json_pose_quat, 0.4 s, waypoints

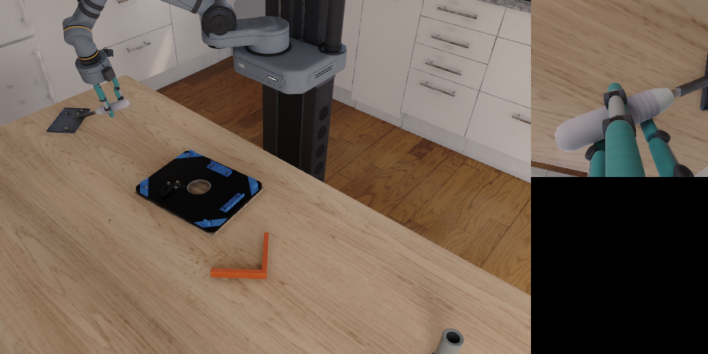R 457 -353 813, -21 -6 -98, 91 -37 -17, 45. Base. Camera 1132 963 1651, -57 -52 -64, -67 74 0
{"arm": {"position": [0.457, -0.353, 0.813], "rotation": [0.034, -0.821, -0.561, 0.102], "gripper": 0.045}, "base": [0.000, 0.000, 0.000]}

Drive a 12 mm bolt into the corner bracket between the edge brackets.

{"arm": {"position": [0.455, -0.360, 0.818], "rotation": [0.036, -0.808, -0.579, 0.103], "gripper": 0.030}}
